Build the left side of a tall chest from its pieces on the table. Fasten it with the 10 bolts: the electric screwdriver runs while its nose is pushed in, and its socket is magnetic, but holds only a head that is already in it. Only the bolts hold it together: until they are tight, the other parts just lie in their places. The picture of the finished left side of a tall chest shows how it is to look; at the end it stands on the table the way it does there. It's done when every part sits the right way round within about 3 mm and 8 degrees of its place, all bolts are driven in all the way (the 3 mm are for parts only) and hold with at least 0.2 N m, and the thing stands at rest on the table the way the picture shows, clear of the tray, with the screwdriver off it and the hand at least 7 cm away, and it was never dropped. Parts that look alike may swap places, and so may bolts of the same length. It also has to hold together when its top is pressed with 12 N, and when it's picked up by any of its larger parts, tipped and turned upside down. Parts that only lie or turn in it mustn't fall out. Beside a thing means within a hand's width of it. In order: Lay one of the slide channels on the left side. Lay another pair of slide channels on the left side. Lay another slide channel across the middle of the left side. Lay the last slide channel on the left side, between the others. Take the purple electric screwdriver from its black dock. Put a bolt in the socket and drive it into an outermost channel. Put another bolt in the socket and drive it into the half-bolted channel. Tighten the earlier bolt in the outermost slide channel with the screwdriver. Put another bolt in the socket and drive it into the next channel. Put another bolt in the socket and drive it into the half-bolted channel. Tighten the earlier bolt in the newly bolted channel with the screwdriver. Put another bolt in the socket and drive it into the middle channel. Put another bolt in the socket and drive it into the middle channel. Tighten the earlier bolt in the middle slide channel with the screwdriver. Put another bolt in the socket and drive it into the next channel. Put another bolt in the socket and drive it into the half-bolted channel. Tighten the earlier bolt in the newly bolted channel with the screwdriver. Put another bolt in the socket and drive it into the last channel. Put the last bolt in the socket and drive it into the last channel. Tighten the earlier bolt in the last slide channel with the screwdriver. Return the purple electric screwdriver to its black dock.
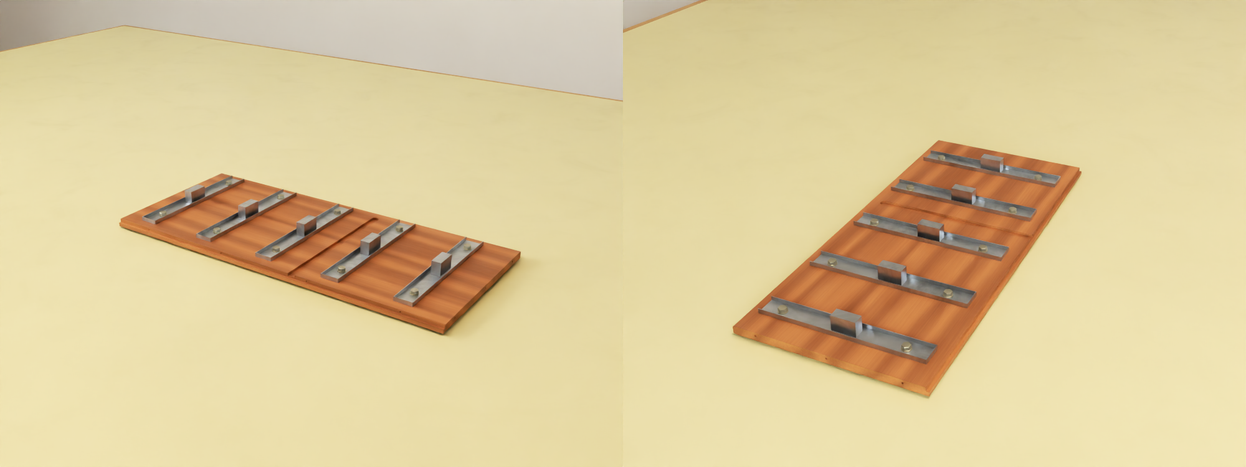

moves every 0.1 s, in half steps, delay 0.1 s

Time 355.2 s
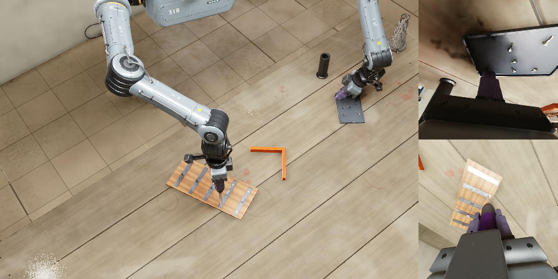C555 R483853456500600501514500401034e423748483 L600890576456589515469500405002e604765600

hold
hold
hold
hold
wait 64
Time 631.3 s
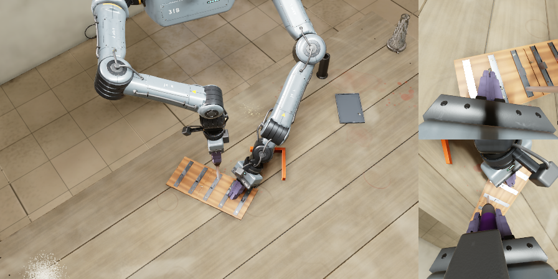C555 R481854483500600501514500401034e415750481 L493888462449576460439501579002e559791543

hold
hold
L499506502
hold
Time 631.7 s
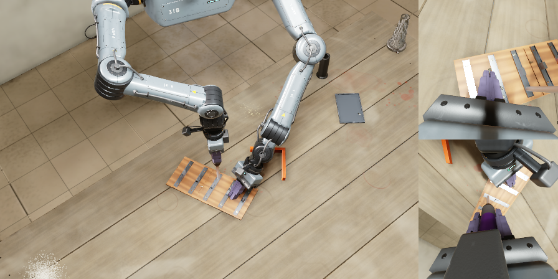C555 R481854483500600500515500401034e415750481 L493888462449576460439501579002e559791543

hold
hold
hold
hold
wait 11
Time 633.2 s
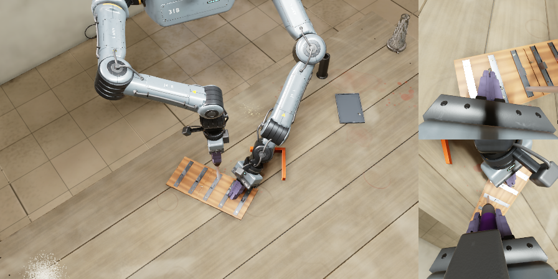C555 R481854483500600500514500401034e415750481 L493888462449576460439501579002e559791543

hold
hold
hold
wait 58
R500502500501496498500
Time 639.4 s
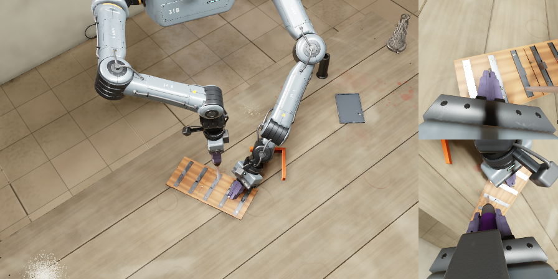C555 R481854483500600500514500401034e415750481 L493888462449576460439501579002e559791543

R498498501501492498500
R499492502
R499482502500498500500
R497470495
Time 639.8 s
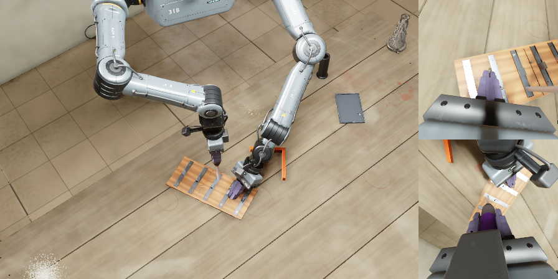C555 R480853483501600500518500402034e414749481 L493888462449576460439501579002e559791543

R493470483 L499506502500500500500
R480482463500502500500
R471494443500504500500
R466498433500504500500
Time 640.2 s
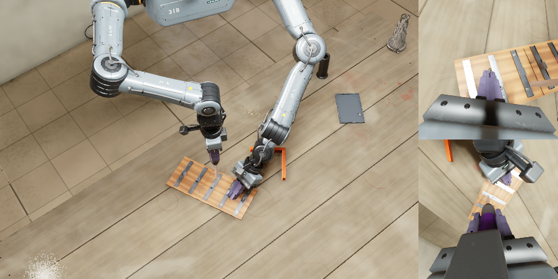C555 R477848477501600501517501401034e410746481 L493888462449576459439501579002e559791544

R465498435498504499500
R471502450498504499500
R481508467
R491514483
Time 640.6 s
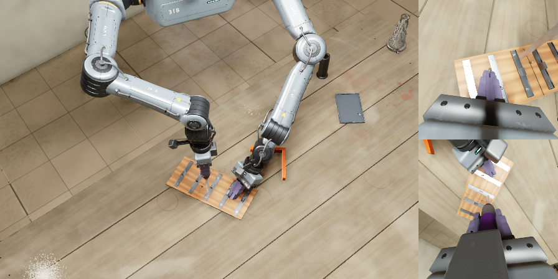C555 R471849464501600500514500401034e406746480 L493888462449576460439501579002e559791544

R496516493
R499512498
R500506500e506498500
R500504500 Le501500498
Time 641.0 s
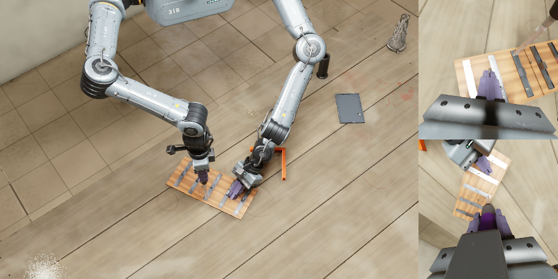C555 R470852463501600500514500401034e406747481 L493888462449576460439501579002e558791544

R500504500
R499504502
R499504502
R500506500
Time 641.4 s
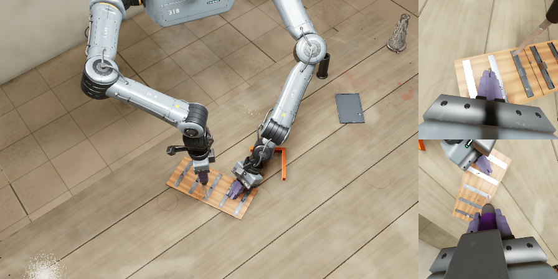C555 R470852463501600500514500401034e406748481 L493888462449576460439501579002e559791543

R500508500
R499508502
R499508502
R498510501
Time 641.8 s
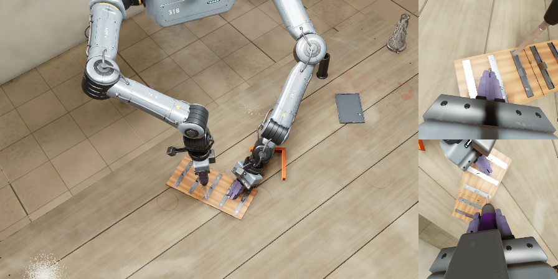C555 R470853463501600500514500401034e407749481 L493888462449576460439501579002e559791543

hold
hold
R503508505
R501508502
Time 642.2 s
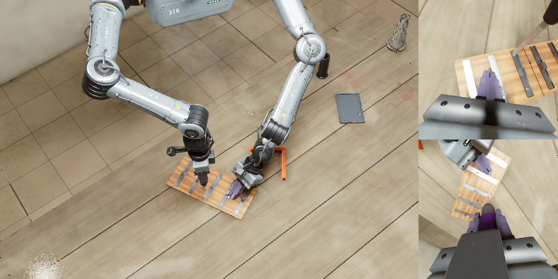C555 R470853463500600500514500401034e407749481 L493888462449576460439501579002e559791543

hold
hold
R499506502
R500508500
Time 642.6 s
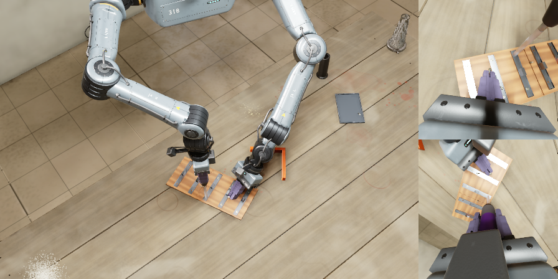C555 R470854463501600501514500401034e407749481 L493888462449576460439501579002e559791543

hold
hold
hold
hold
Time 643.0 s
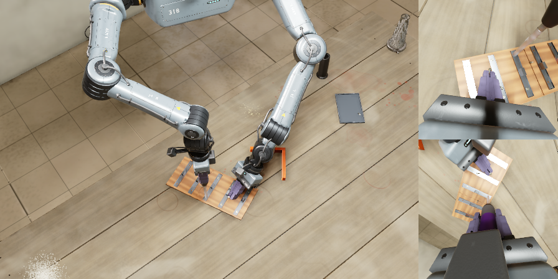C555 R470854463501600501514501401034e407749481 L493888462449576460439501579002e559791543

hold
hold
hold
R499506502
